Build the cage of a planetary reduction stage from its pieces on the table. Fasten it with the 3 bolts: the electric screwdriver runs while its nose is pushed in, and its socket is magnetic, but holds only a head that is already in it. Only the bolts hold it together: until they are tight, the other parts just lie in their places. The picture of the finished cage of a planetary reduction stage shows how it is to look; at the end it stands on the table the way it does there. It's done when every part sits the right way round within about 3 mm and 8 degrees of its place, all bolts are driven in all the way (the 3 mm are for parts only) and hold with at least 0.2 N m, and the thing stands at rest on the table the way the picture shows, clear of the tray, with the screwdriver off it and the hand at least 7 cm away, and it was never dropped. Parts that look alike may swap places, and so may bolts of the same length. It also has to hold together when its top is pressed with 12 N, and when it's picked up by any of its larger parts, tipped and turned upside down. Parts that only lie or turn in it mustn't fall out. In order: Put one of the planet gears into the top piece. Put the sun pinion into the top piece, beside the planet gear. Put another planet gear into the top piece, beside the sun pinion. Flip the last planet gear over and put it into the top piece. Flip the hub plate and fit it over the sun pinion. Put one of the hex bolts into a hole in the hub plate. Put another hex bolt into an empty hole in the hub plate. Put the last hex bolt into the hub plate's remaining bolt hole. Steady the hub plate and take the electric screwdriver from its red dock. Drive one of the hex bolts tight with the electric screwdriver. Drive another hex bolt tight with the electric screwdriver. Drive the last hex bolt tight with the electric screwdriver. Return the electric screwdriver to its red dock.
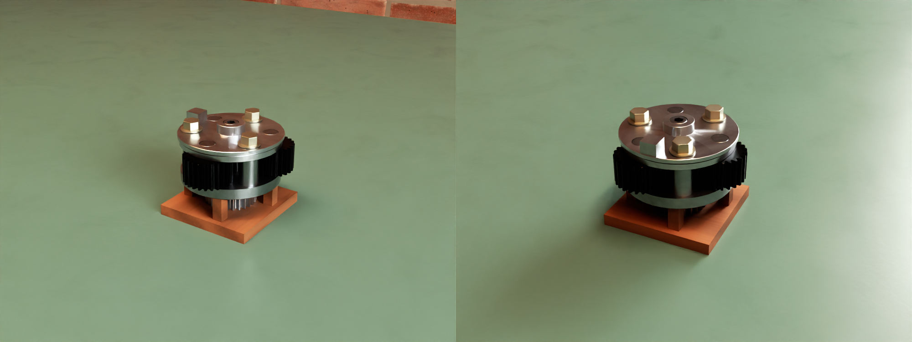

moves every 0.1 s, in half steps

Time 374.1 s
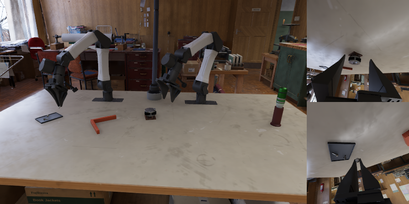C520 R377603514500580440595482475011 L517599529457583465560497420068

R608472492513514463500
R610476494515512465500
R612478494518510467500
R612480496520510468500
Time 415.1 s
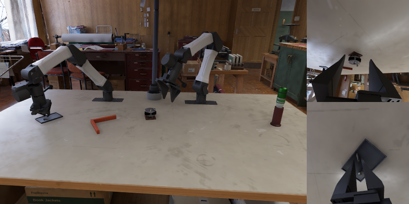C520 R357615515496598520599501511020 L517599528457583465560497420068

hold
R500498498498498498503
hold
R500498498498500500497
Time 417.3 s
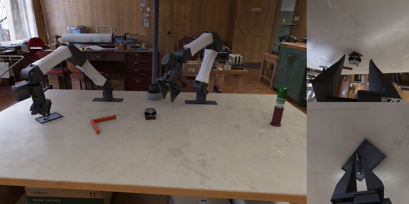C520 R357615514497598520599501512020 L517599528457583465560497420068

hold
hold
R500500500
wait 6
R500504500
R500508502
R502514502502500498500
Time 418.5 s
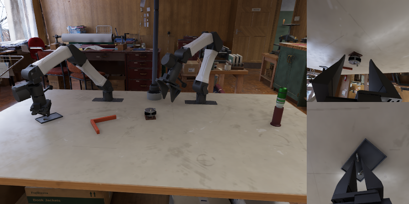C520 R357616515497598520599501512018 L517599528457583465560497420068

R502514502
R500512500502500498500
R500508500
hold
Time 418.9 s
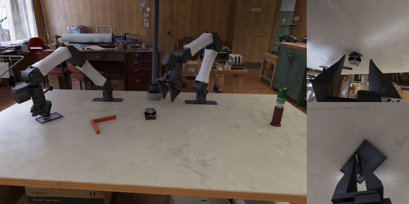C520 R357617515498598521599500511018 L517599528457583465560497420068

R500506498500500498497
hold
R500506498500500498497
hold
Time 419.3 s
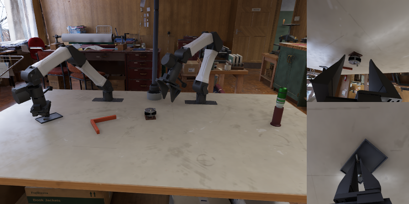C520 R357617515498598521599499511012 L517599528457583465560497420068

R500506500500500500497
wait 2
R502506498
hold
R502500498498500498500
R502492498
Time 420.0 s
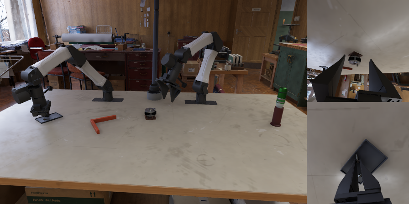C520 R357617515498598521599500512011 L517599528457583465560497420068

R502476498
R500458498
R502458500
R502466500
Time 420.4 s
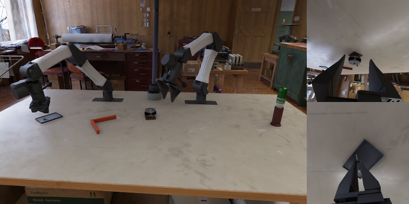C520 R357611515498598521599500511011 L517599528457583465560497420068

R502480500
hold
hold
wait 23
R510492499498500500500
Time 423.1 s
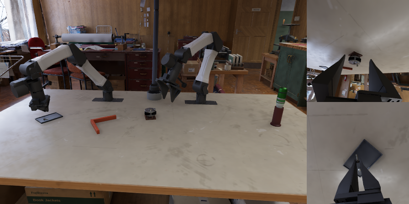C520 R357610515498598521599499511011 L517599528457583465560497420068

R522484498494500502500
R546476499488498505500
R574468496481496509500
R594466497475494510500
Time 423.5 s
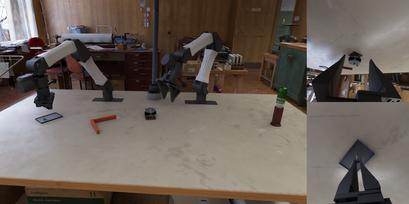C520 R365605514495599515599503513011 L517599528457583465560497420068

R602468496473492508500
R606472496472490506500
R610474496472488506500
R610476498472486504500
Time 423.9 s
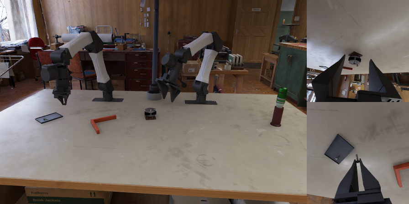C520 R384600513489599496598511518011 L517599528457583465560497420068

R610478498472484500500
R608482500472482498500
R610486500472480496500
R612486500473478494500
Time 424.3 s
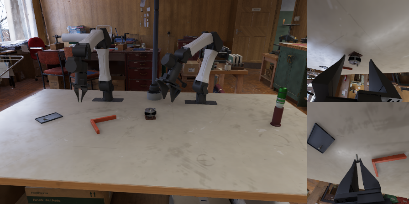C520 R405596513491597477595515528011 L517599528457583465560497420068

R612488498473476492500
R612488498473474490500
R614490497473474486500
R614490499475474484500
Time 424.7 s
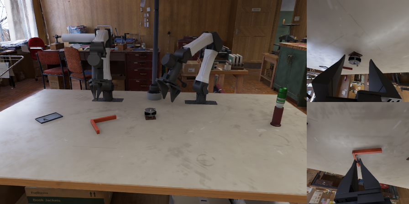C520 R426594513503592460590515541011 L517599528457583465560497420068

R614492499477474482500
R614494501479474482500
R616494501480476479500
R616496501482476477500
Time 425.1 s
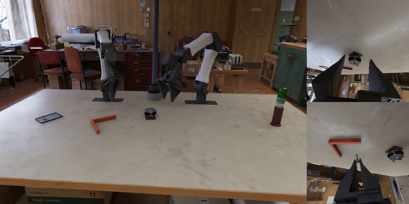C520 R447593513521584449584512554011 L517599528457583465560497420068

R618498499482476475500
R618500499484478473500
R616502499486480473500
R612508502488482475500
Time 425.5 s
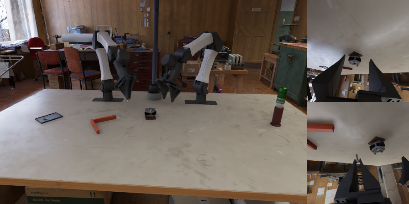C520 R469593513541573445576505564011 L517599528457583465560497420068

R604510502490482475500
R588512501492486479500
R570512501495488480500
R550510502497492486500
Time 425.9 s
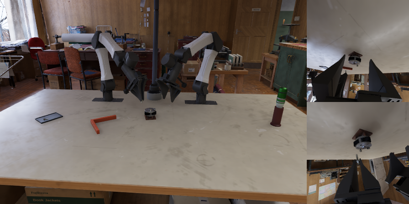C520 R486595513556563446570499571011 L517599528457583465560497420068

R534508501497496490500
R520506500
hold
hold
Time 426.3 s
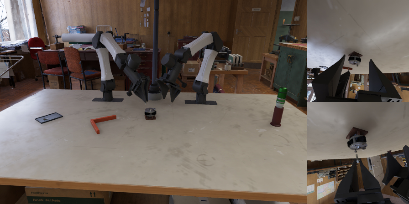C520 R490596513559560447569497573011 L517599528457583465560497420068

hold
hold
hold
hold
hold
hold
hold
hold
hold
hold
hold
hold
hold
hold
R500500498500500498500
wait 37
R504502500
R504506500
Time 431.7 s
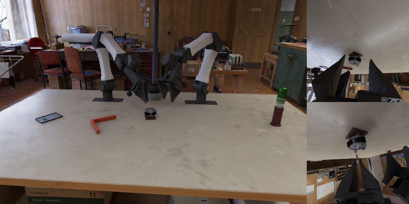C520 R490596513560560447568497573011 L517599528457583465560497420068

R504512498500500500500
R504516496
R504520496
R504520498
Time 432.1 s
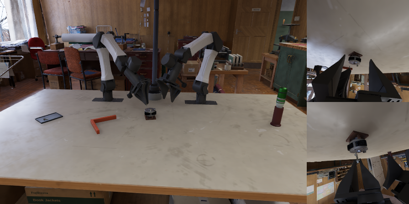C520 R491600513560560447568497573011 L517599528457583465560497420068

R504516498
R504510496
hold
hold
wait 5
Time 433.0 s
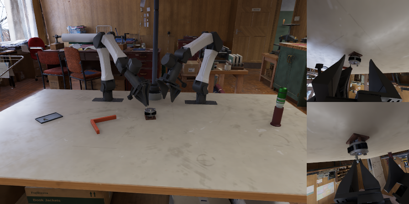C520 R491601512560560447568497573011 L517599528457583465560497420068

hold
hold
hold
hold
hold
hold
hold
hold
R500500500
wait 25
R500500498
hold
R500502496
R500504496
R502506498
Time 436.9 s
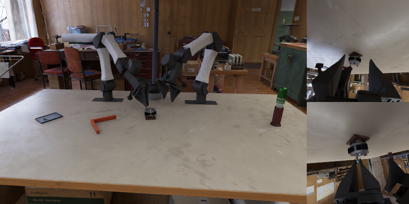C520 R491602512559560447569496573011 L517599528457583465560497420068

R502506500
R504504498
R506502496498500498500
R504500496496500494500
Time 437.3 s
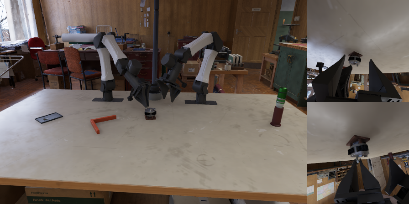C520 R491603512560560447568496573011 L517599528457583465560497420068

R502496496489500489500
R500494498485500483500
R500494498485500481500
R500494500487500483500
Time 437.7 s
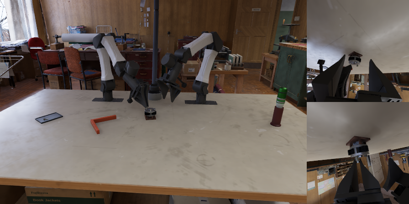C520 R491603512564552443568496573011 L517599528457583465560497420068

R500494500491500489500
hold
R502498498498500496500
hold
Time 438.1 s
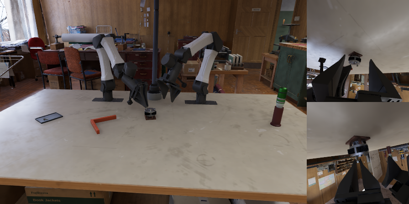C520 R491603512566547441568496573011 L517599528457583465560497420068

hold
hold
hold
R502496498
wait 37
R502498498
R502500500
R502504500
R502508500
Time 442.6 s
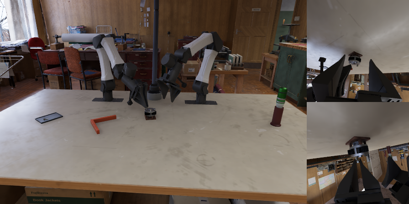C520 R491604512566546441568496573011 L517599528457583465560497420068

R502508500
R502504498500500498504
hold
R502500500
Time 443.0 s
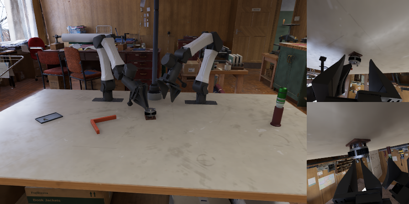C520 R491605512566546441568496574015 L517599528457583465560497420068

R498496502
R496492504
R491480509
R483474515
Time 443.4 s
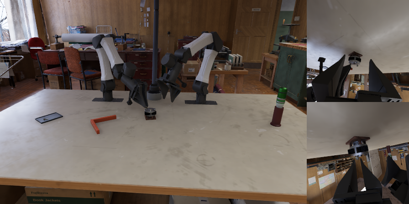C520 R490602513567546441568496573015 L517599528457583465560497420068

R481476517
R485482515
R493490509
R496496506
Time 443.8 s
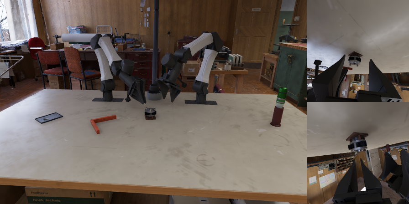C520 R487599515567546441568496573015 L517599528457583465560497420068

hold
hold
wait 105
R500502500500500500509
R490500501502502502500
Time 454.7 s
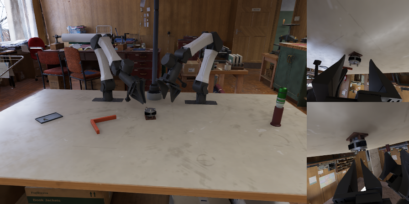C520 R487599515567546441568496573024 L517599528457583465560497420068

R476496502504506504500
R450492504511514507500
R420488500517524511500
R400488500521532512500
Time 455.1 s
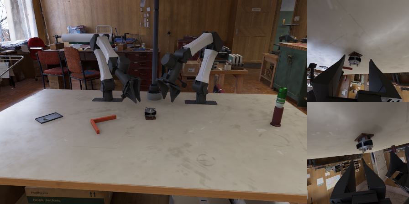C520 R476597515558553438576494565024 L517599528457583465560497420068

R394492498523536512500
R395496496523538510500
R401498495521538510500
R405498495521538508500
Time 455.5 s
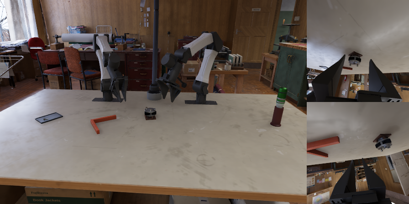C520 R457597514538566435589493545024 L517599528457583465560497420068

R407498493521538506500
R409500493522538504500
R411504493522538504500
R411504495522538504500
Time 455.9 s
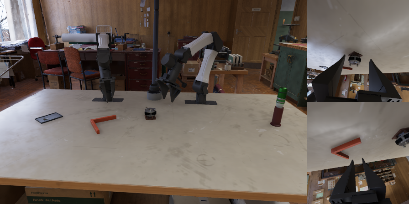C520 R440597513520576437597492521024 L517599528457583465560497420068

R411504495522540502500
R409506495522540502500
R409508495522540500500
R409508493522538498500
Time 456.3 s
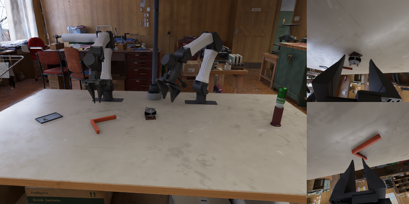C520 R423598511504584446600492495024 L517599528457583465560497420068

R411506493522538498500
R409506493524538496500
R409510495524538496500
R405512493524538494500
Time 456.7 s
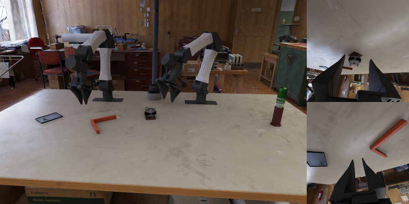C520 R406599509494591459595493470024 L517599528457583465560497420068

R403516493524536494500
R397516492525536492500
R395518492527536490500
R391520492527536490500
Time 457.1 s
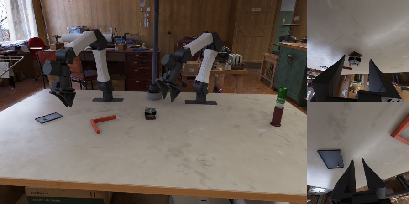C520 R387602507491596475585494448024 L517599528457583465560497420068

R389524492527534488500
R395526492525530488500
R401528493523526488500
R417530496521520488500
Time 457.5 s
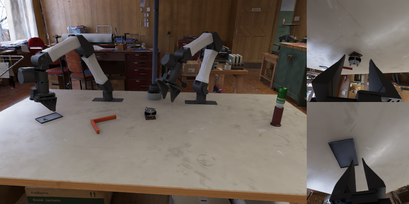C520 R368607505495600491574498433024 L517599528457583465560497420068

R432530497517516489500
R452524500514512493500
R470518500510508495500
R484510501506506498500
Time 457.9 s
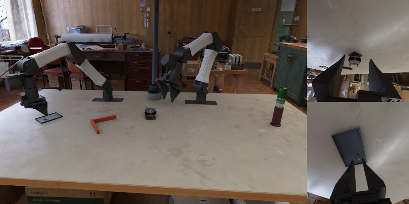C520 R359611505500600499569500428024 L517599528457583465560497420068

R492506501
hold
hold
hold
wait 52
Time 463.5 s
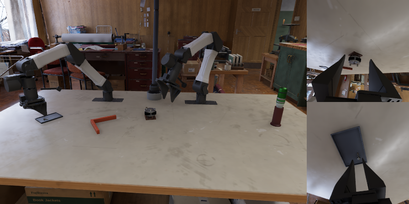C520 R359611505500600499569500428024 L517599528457583465560497420068

R500502502500502500497
R500506502500502500497
R502512500500500500497
R502518498
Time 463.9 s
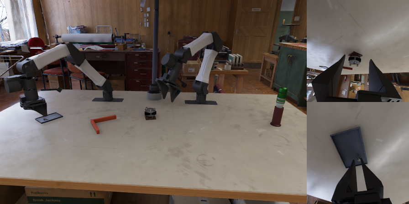C520 R359612505500600500569500428018 L517599528457583465560497420068

R502524498500502500497
R502522498
R502518498500502500497
R502512498
